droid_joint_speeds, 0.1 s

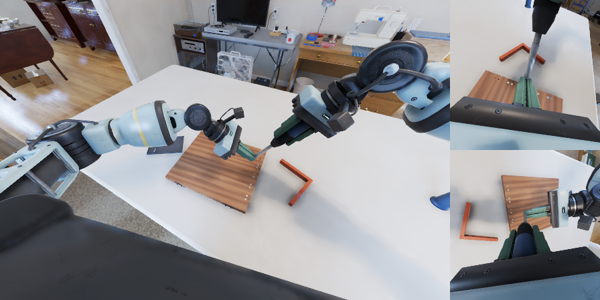R joints 124 37 -84 101 -72 71 -117, 511 -64 984, 0 50 -87, 0 87 50, 32. L joints 98 37 -77 101 104 -49 140, 510 9 877, 0 -79 -61, -100 0 0, 2. Torso joints 366. Base. Head 14 50. Camera 203 19 1262, 62 16 -77, 24 -97 0

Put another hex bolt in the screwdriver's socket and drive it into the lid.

[0.01, 0.00, 0.01, -0.01, 0.01, 0.02, 0.00, 1.00, 0.00, 0.00, 0.00, 0.00, 0.00, 0.00, 0.00, 1.00, 0.000, 0.000, 0.000, 0.00, 0.00, 0.00]
